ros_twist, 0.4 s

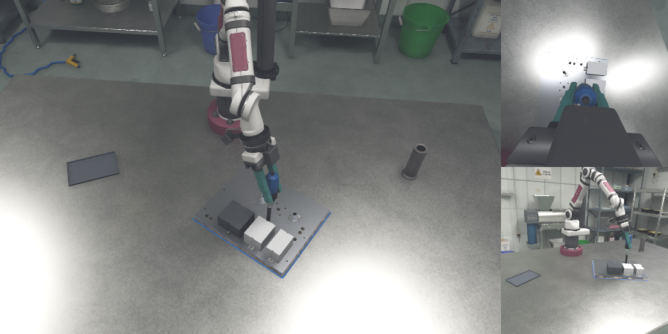R 423 157 167, 22 29 -93, 87 -50 5, 30. Camera 1034 167 965, -65 -7 -76, -10 99 0

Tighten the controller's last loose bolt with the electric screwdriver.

twist: {linear: {x: 0.001, y: 0.001, z: -0.011}, angular: {x: 0.00, y: 0.00, z: 0.00}}
gripper: {position: 0.000}
